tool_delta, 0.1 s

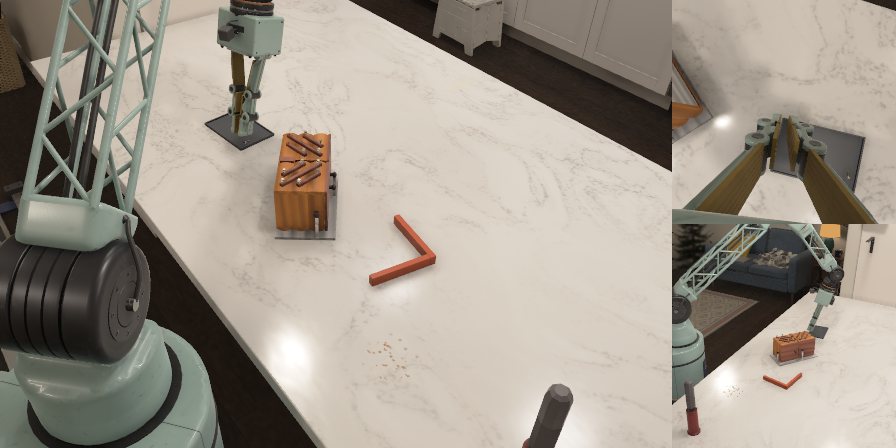R -209 761 1231, -14 96 -25, -74 6 67, 11. Base. Camera 822, 0 65 76, 100 0 0

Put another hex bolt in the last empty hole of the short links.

R498508510490494506501 B500500500
